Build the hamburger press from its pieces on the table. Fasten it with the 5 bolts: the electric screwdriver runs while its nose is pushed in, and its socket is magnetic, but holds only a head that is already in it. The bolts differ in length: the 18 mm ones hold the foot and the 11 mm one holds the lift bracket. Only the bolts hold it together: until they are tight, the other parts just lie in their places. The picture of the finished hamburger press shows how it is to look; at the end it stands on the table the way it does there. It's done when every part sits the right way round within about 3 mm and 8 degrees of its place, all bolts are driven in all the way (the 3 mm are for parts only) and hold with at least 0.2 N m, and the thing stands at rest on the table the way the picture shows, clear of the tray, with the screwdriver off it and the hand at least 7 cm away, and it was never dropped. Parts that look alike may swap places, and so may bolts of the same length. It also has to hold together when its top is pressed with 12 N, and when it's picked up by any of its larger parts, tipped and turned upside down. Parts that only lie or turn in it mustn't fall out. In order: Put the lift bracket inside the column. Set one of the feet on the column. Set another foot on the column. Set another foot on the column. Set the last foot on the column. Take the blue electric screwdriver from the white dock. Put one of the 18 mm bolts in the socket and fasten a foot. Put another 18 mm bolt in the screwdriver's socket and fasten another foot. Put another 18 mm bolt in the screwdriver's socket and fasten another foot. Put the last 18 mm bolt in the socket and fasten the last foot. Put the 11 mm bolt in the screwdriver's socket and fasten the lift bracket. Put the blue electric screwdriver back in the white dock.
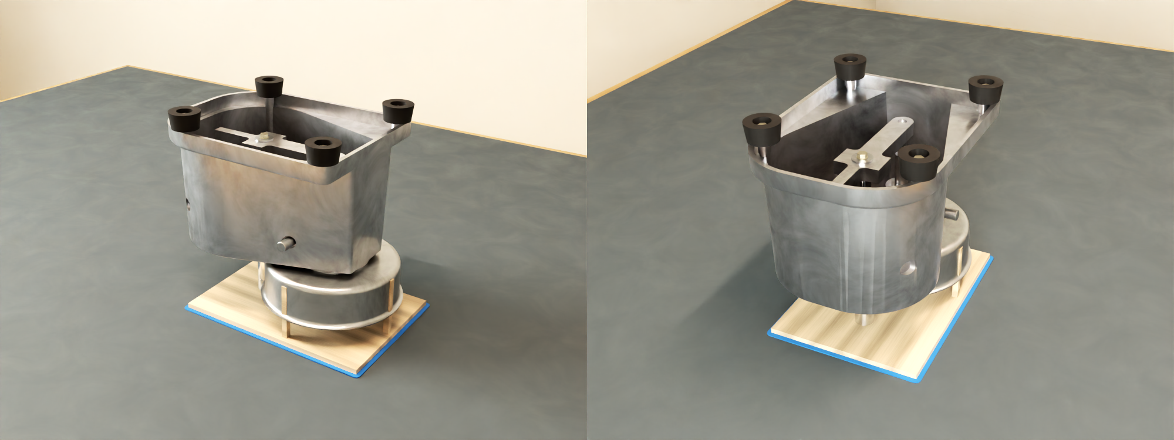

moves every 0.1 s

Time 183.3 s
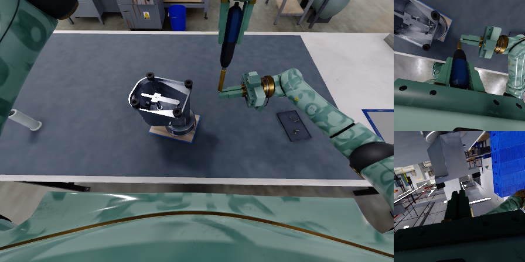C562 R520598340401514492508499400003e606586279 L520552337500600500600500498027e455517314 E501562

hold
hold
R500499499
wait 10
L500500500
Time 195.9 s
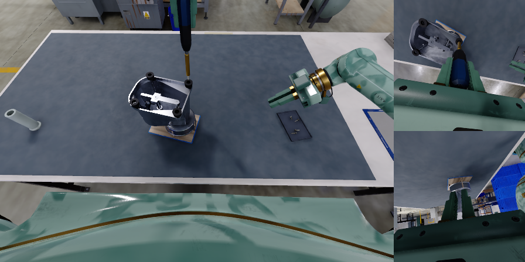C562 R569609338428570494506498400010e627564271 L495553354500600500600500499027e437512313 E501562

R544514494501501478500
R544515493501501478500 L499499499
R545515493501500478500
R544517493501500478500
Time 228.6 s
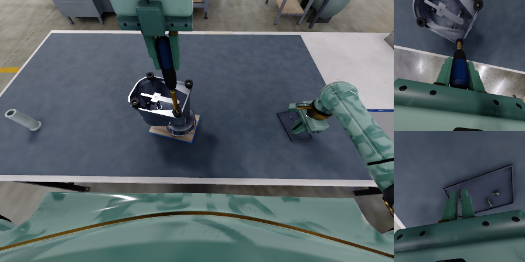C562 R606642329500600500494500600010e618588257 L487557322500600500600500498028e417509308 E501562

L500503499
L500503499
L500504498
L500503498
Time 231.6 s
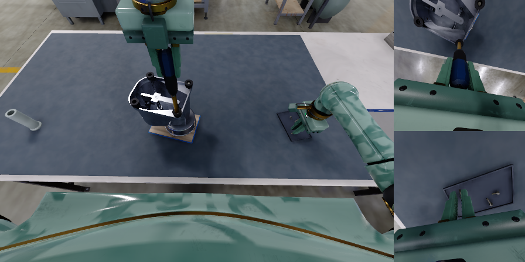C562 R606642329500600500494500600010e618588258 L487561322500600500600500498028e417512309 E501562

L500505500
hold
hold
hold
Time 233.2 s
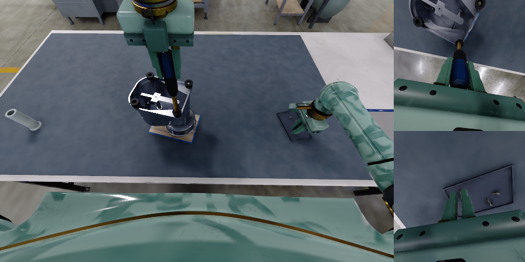C562 R606642329500600500494500600010e618588258 L487562322499600500600501498028e416513310 E501562

hold
hold
L500505500
hold
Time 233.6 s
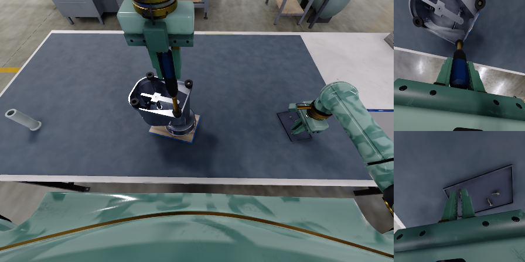C562 R606642329500600500494500600010e618588258 L487563322499600500600501498028e416513310 E501562

hold
L500505500
hold
hold
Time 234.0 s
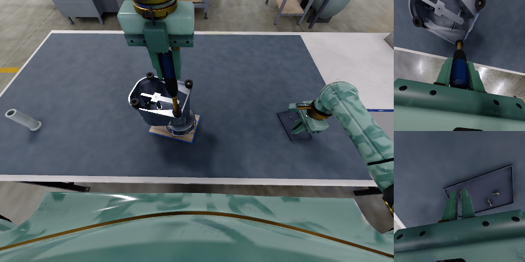C562 R606642329500600500494500600010e618588258 L487563322499600500600501498028e416513310 E501562

L500505500
hold
hold
hold
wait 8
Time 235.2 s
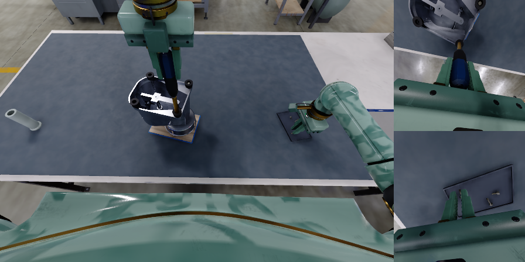C562 R606642329500600500494500600010e618588258 L487563322500600500600501498028e416513310 E501562

hold
hold
hold
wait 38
R501502500 L500502500
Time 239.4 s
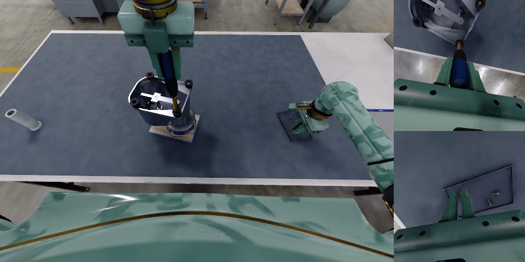C562 R606642329500600500494500600010e618588258 L487563322499600500600501498028e416513310 E501562

R501506500 L500497500
R502509500500501500500 L500487500
R504510500 L501476500
R504508499500501500500 L509468503
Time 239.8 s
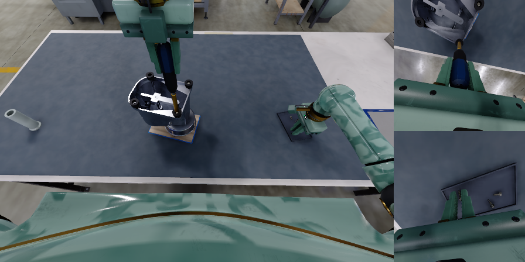C562 R607645329500600500495500600010e617589257 L487557322500600500600500498028e417510308 E501562

R501507499 L522469509
R500506500 L535479515
R501505500 L543493518
R501504500 L543502518
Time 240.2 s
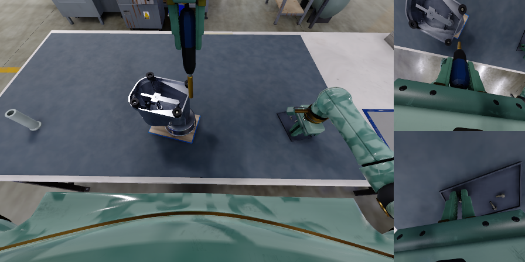C562 R607648329500600500496500600010e616590257 L501549328499600499600501498028e432504310 E501562

R500501499500500500490 L540506516
R499500499 L535507514
L529506512
L520504510
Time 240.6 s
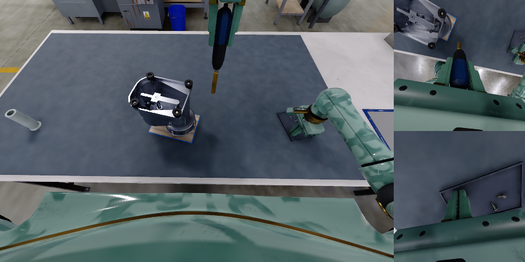C562 R607648329500600500496500600003e616590257 L516551335499600499600501498028e449507312 E501562

L512501507
L506500503
L502500501500499500500
hold
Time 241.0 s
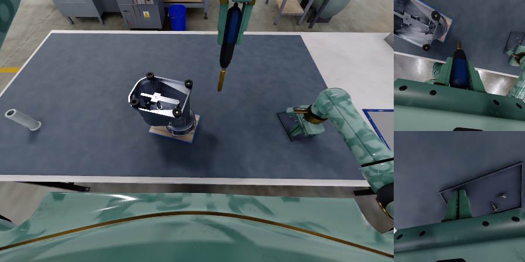C562 R607648329500600500496500600003e616590257 L520552337500600500600500498028e453508312 E501562

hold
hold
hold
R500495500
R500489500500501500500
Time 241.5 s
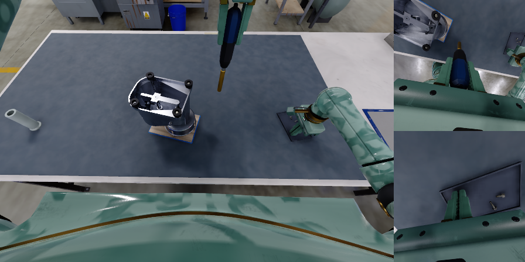C562 R607647329500600500496500600003e616590257 L520552337499600499600501499028e453508311 E501562

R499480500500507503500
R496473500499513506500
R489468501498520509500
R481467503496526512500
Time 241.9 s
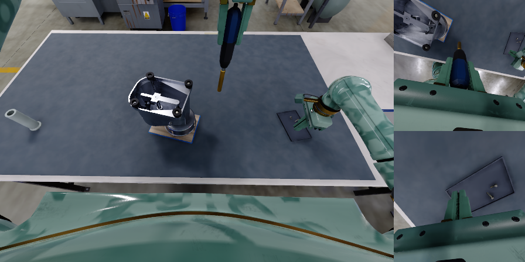C562 R604635329490599500520502598003e620585258 L520552337499600499600501499028e453508312 E501562

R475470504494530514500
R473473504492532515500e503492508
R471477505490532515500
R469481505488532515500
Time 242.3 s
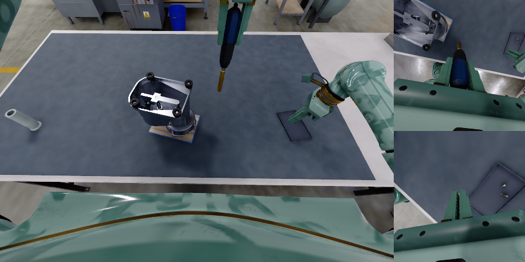C562 R592625331468595497560522577003e622581262 L520552337499600500600501499028e453508312 E501562

R470483505486532515500
R470484506485532516500
R470485506483532516500
R469486505480531515500
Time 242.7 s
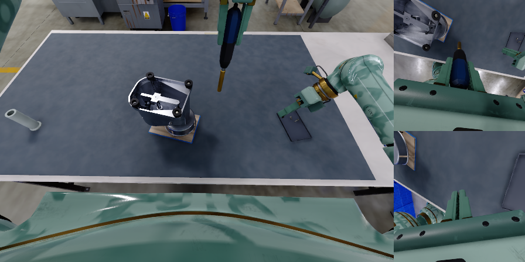C562 R579618334446584496579552533003e622579265 L520552337499600499600501499028e453508312 E501562

R469485505478529515500e495502508
R470485506477528515500
R470485506475526515500
R470486505474524515500
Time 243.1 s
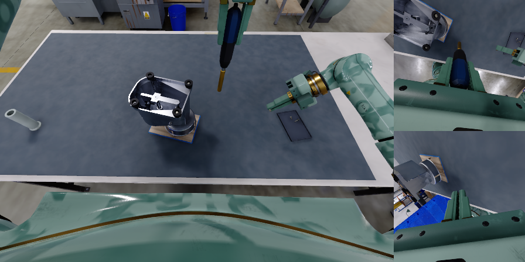C562 R565612336427568493568570478003e620579269 L520552337499600499600501499028e453508311 E501562

R470487505473523514500
R469487504471521514500
R469487503470519514500
R468487503470518513500
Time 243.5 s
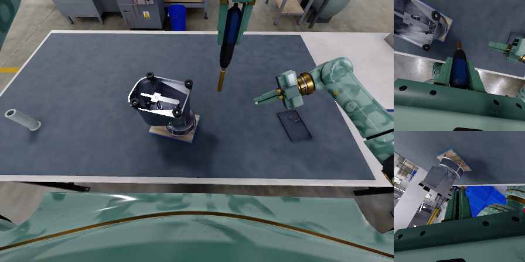C562 R551606338413548492540560431003e617580272 L520552337499600499600501499028e453508311 E501562

R467487504469515513500
R466486504469513513500e486509507
R466486502470511512500
R466486501471509511500
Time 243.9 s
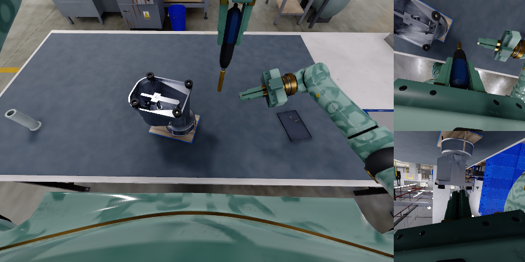C562 R537600340404528491516526405003e612584275 L520552337499600499600501499028e453508311 E501562

R466488500474507510500
R468491499478505508500
R472494498487503505500
R477495498495501503500
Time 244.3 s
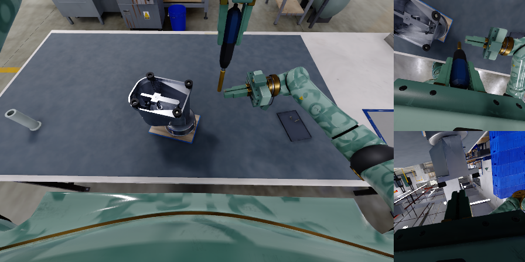C562 R525597340402516491509501400003e607586277 L520552337499600499600501499028e453508311 E501562

R484497498
R489498499
R494499499
hold
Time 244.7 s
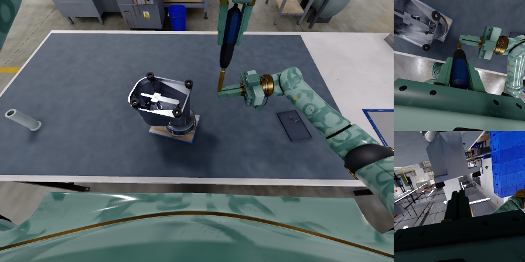C562 R519596340401515491509500400003e604588278 L520552337500600499600500499028e453508311 E501562

hold
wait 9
L500499501
L500501503
L501503505
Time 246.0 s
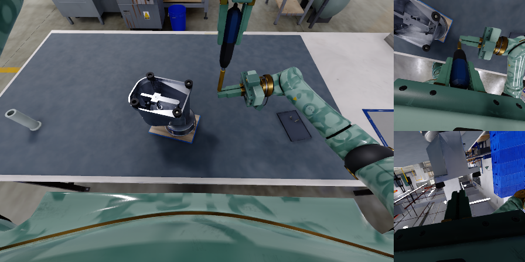C562 R519596340401515491509500400003e605588278 L520553337499600499600501499028e454509312 E501562

L501503506
L501503505
L500503502
L499503500501510500500
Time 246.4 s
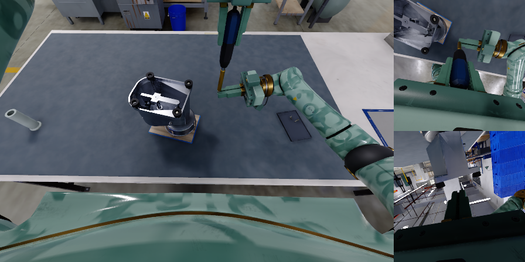C562 R519596340401515491509500400003e604588278 L520555340499600499600501499028e455511312 E501562

L499501500500525500500e499507503
Re500501500 L499500500500534500500
L500500498500536500500e500512503
L500502498500537500500
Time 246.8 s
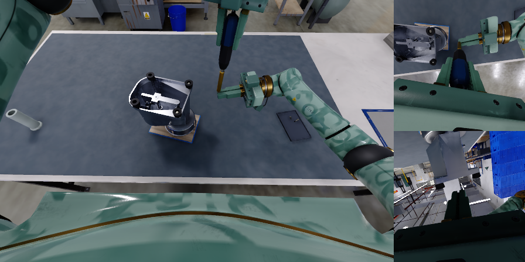C562 R519597339402515491509500400003e605588278 L520555340499600500589501455028e455515314 E501562

L501497499500537500500
L501499498500536500500
L501500499500536500500
L500500501500537500500
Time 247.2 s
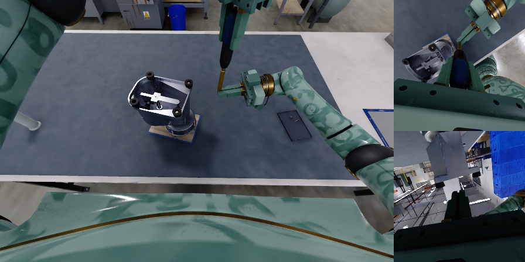C562 R519596339402515492509500400003e605587278 L521554339498600500552501415028e457520314 E501562

L499500502500536499500
L499500501500517499500
L499500499501487500500
L500500498501468500500
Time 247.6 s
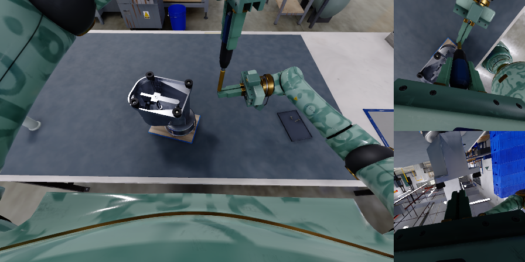C562 R519596339402515491509500400003e605587278 L520555339499600500533500406028e457522315 E501562

L500499499501463500500
L500499499501463500500
L500499499501463500500
R500499499 L501499499501464500500
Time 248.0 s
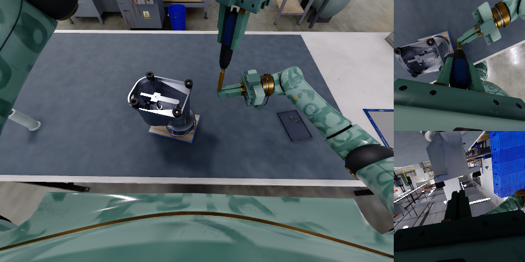C562 R519595339401515491509500400003e605587278 L520555339499600500574501432028e455516314 E501562

L501498500500464500500
L500498500500464500500
L500498499501464500500
L499498499501473500500
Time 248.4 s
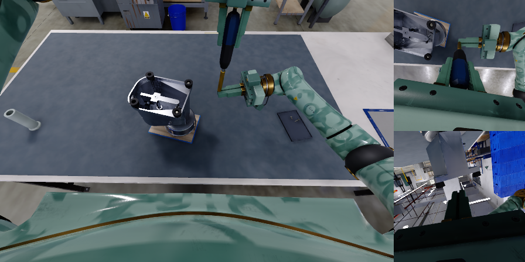C562 R519595339401515491509500400002e605587278 L521555339500600500599500488028e455511312 E501562

L499498500501488500500
hold
hold
hold
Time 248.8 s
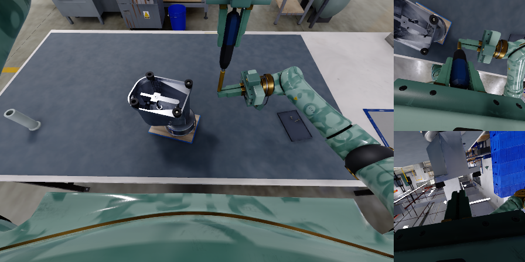C562 R519595339401515492509500400003e605587278 L520555339500600499600500499028e454510312 E501562

hold
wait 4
R500500499500500499514
R500500499500500499509
hold
